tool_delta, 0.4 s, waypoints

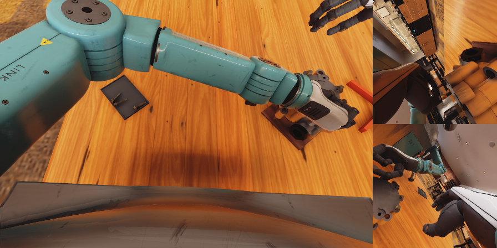R 317 282 364, -39 90 16, -91 -37 -18, 48, tips 15 16 124, 21 78 125, 4 79 125. L 340 337 198, 84 29 46, -48 -3 88, 0, tips 18 -40 106, 19 -55 108, 7 -45 65. Base. Head 3 66. Camera 504, 0 92 40, 100 0 0

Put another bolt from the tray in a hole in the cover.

R500500500500500500501t500500500i500500500m500500500 L501499501500496500501t500497499i500503498m500500500 B500500500
